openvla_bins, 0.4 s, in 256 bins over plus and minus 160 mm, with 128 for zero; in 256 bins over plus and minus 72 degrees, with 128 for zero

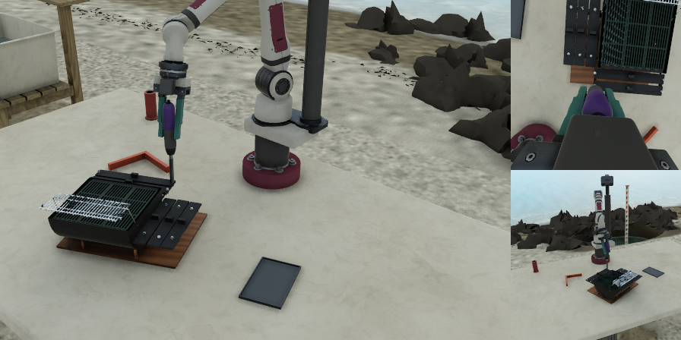R -210 -91 1407, -10 96 25, -97 -15 20, 29. Camera 839, 1 -87 -49

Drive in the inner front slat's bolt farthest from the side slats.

124 103 116 128 128 128 1
